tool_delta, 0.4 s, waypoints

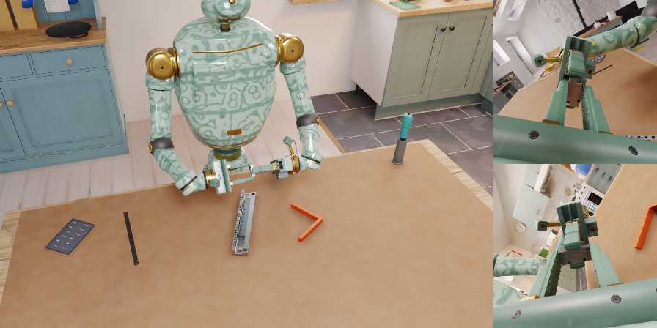R -5 920 1196, 96 -1 27, 18 76 -63, 40. L 16 921 1205, -97 0 -26, -20 65 73, 19. Base. Camera 1108, -1 60 80, 100 1 0

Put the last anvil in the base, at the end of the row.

R500500500501500500493 L500500500500500500512 B500500500
